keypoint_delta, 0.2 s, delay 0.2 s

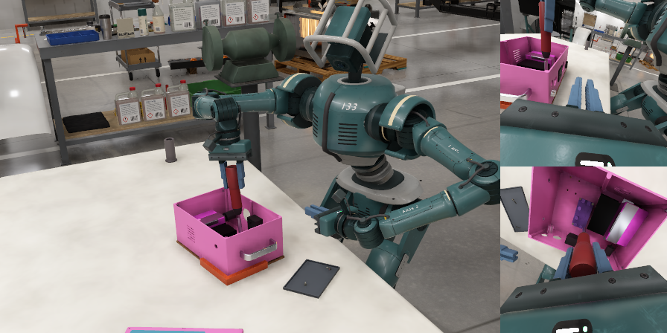R -76 641 1462, 6 99 -11, -94 10 34, 34. L 131 697 1389, -57 9 81, 82 1 57, 9. Base. Camera 833, -2 38 93, 100 5 0

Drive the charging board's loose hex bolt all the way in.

R500505500468503512531496489 L500500500503500502496500497 B500500500
